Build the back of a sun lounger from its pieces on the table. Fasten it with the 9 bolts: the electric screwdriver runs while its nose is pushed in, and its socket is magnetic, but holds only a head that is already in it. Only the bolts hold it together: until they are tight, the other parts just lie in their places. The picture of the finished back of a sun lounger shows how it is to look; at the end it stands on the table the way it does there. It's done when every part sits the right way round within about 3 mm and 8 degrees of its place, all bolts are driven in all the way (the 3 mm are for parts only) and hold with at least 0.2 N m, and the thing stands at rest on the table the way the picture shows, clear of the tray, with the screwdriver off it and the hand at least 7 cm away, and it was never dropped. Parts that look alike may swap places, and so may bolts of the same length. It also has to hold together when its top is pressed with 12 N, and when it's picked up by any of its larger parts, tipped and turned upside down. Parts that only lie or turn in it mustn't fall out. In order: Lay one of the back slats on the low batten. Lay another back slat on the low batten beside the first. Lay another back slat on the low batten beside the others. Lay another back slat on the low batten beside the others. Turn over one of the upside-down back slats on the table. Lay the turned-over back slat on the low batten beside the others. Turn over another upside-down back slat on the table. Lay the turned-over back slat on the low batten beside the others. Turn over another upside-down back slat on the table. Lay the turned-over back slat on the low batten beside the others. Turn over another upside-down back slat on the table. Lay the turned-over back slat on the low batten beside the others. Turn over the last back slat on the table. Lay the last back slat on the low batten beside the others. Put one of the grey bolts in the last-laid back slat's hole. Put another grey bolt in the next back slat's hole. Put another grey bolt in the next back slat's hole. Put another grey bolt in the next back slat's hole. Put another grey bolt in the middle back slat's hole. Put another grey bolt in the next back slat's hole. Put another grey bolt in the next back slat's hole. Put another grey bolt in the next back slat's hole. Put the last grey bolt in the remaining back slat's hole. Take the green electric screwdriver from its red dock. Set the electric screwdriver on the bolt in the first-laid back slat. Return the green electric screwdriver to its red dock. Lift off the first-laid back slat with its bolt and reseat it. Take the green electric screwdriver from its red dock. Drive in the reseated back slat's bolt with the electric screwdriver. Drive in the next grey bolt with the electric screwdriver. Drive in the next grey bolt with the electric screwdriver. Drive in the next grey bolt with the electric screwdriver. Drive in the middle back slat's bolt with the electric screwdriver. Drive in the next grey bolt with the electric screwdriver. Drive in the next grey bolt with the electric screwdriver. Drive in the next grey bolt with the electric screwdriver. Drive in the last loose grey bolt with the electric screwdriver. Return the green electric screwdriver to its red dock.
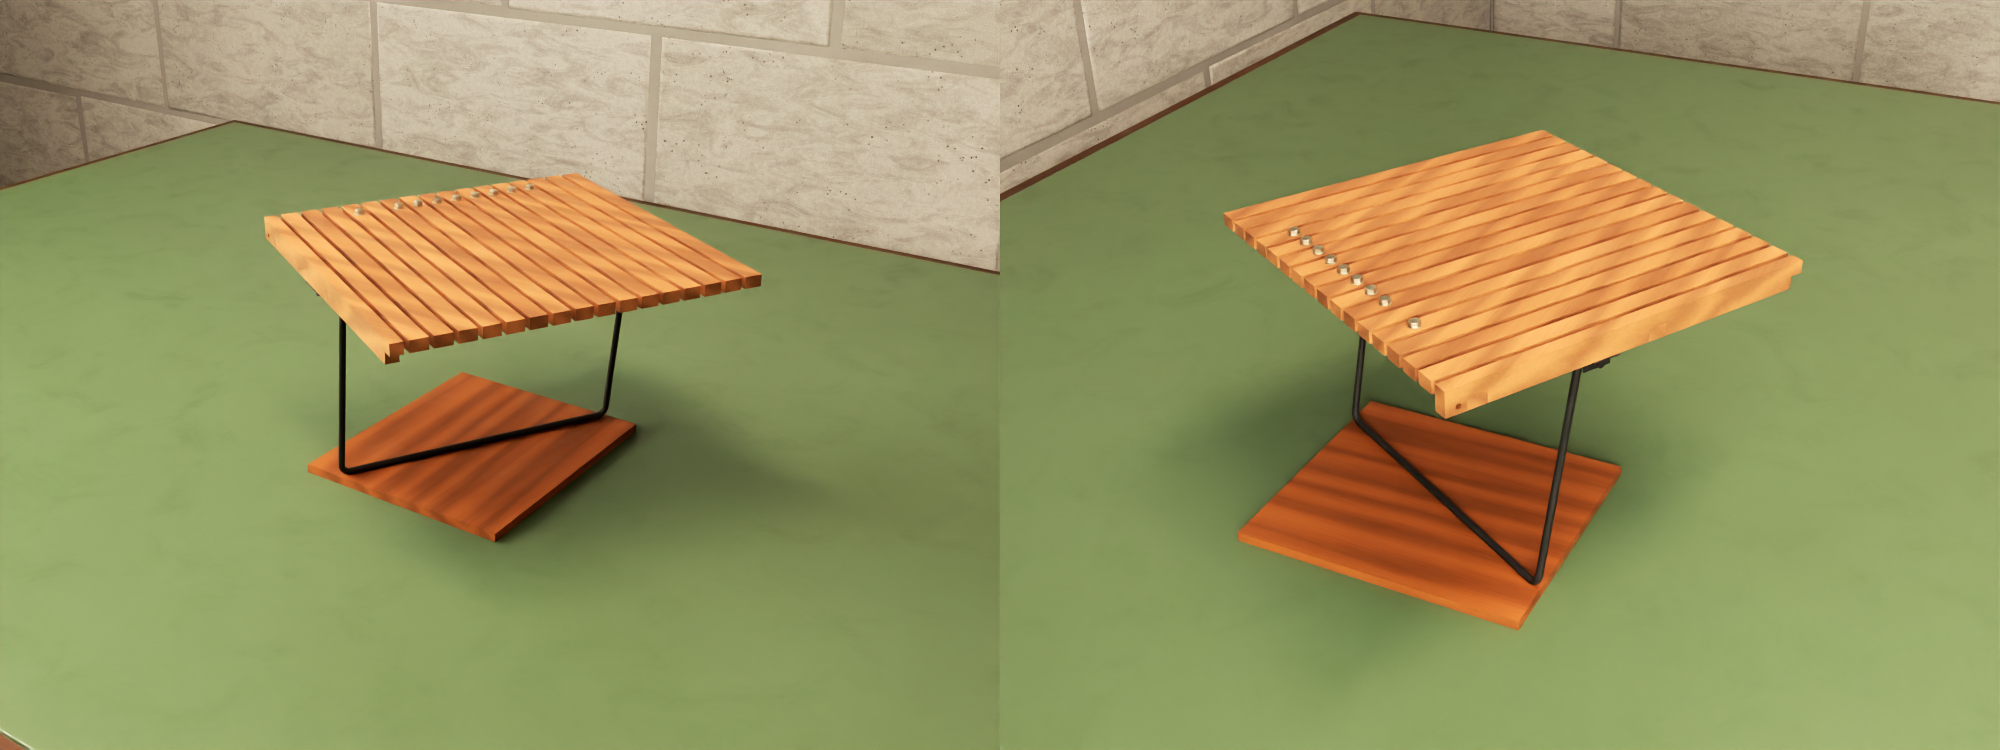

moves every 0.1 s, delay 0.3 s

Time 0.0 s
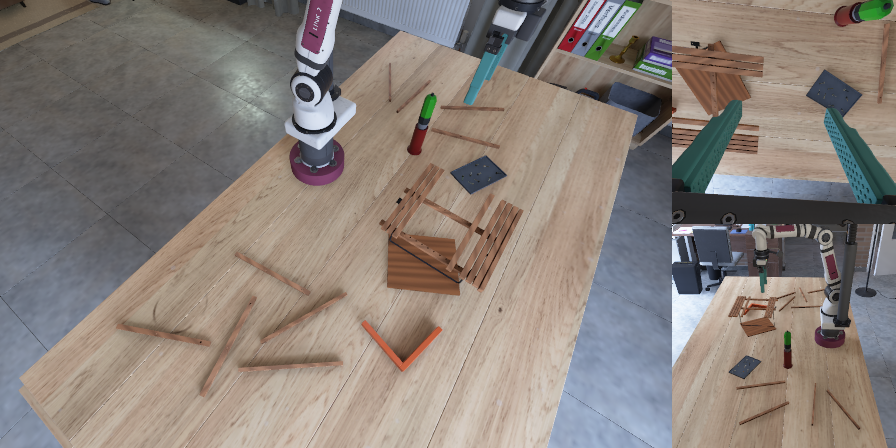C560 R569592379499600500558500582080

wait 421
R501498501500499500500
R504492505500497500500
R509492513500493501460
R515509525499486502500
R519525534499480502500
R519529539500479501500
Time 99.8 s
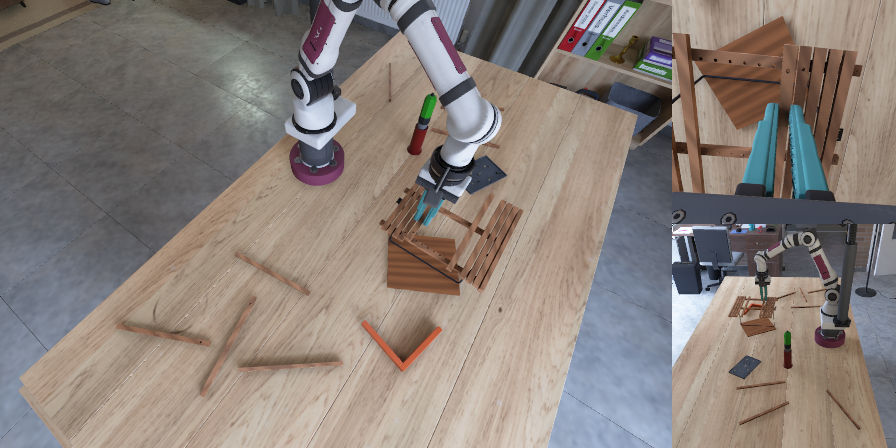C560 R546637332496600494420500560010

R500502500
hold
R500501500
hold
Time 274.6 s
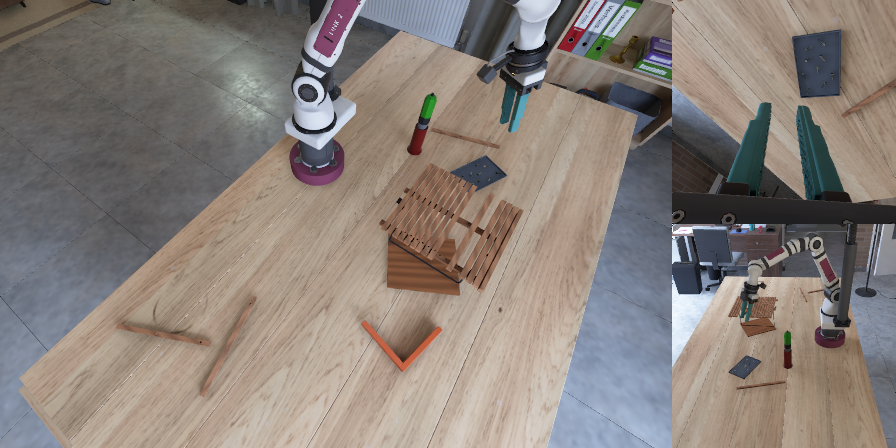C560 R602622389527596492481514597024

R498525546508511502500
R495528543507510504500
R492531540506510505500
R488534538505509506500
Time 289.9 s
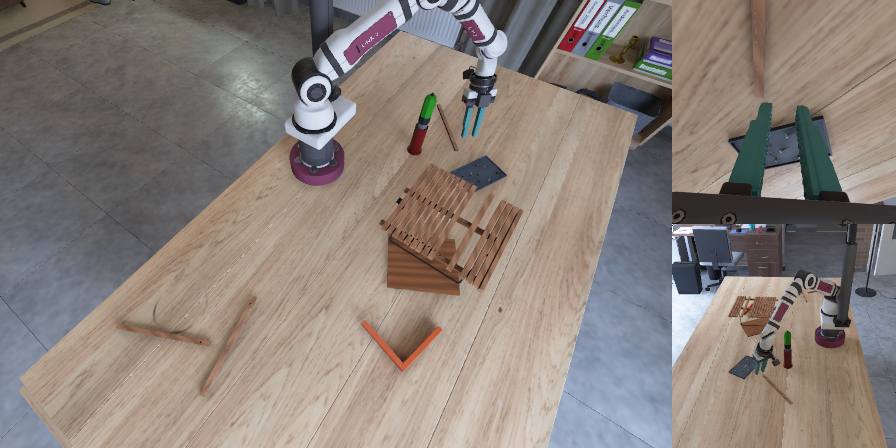C560 R609667430510596475599492508027

R513455527509499492500
R512453526509499491500
R510451525509499491500
R507451525509498492500
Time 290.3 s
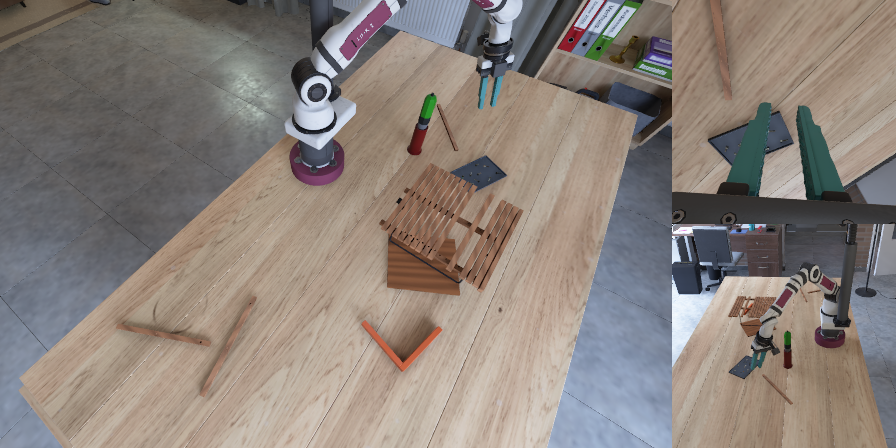C560 R616648441523596486597478507024

R504451524509498492500
R502451522509498492500
R497461524509497495500
R491480527508496500500
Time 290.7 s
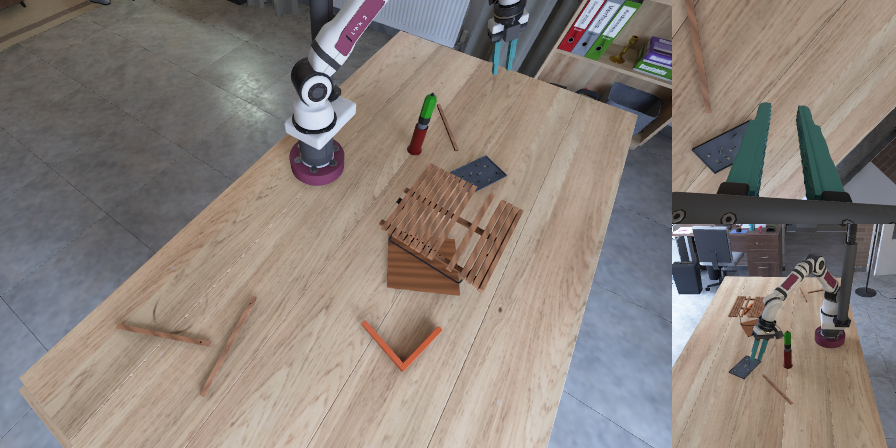C560 R620626453536593500593464505024

R488506522505496505500
R487534512500498509500
R486551504497499511500
R484554500497499512500
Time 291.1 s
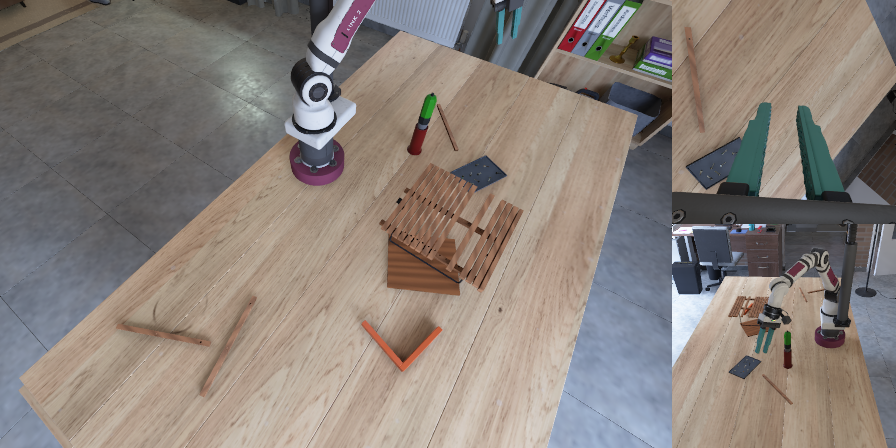C560 R618613462540591511591459504024

R481554498496499512500
R480552497496499512500
R478550497496499512500
R475549496495499512500
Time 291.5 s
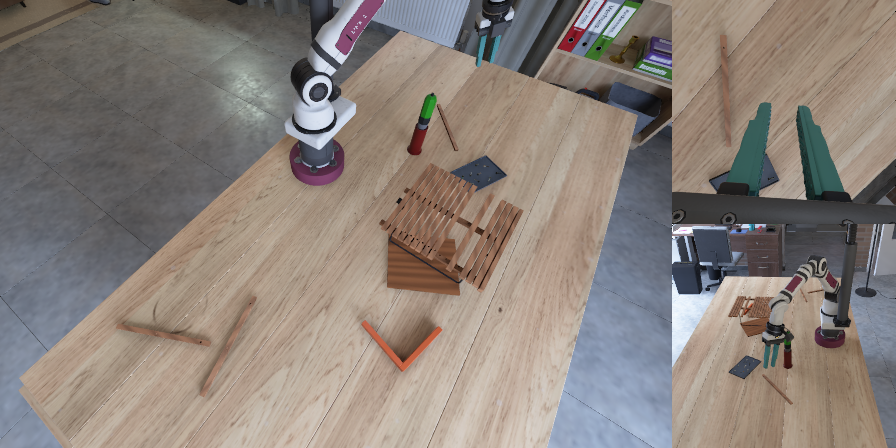C560 R611635465523597509597476507024

R476543495496499511500
R482531495497500508500
R489519496498500505500
hold
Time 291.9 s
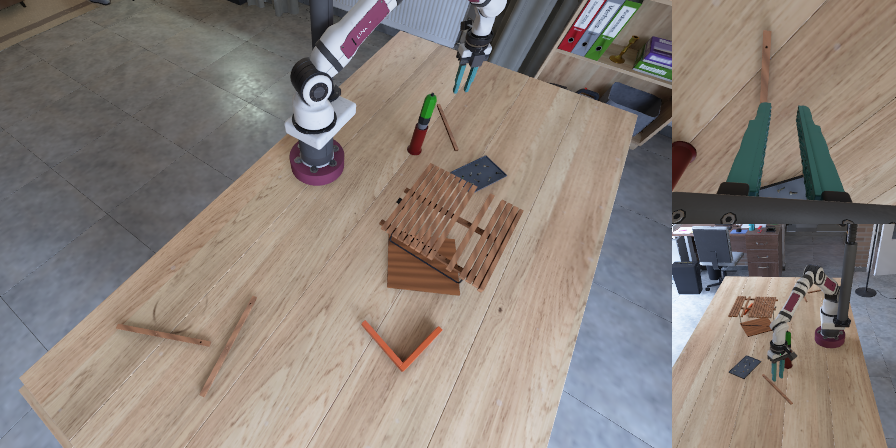C560 R601657463506600503599494510024

R499501500
hold
hold
hold
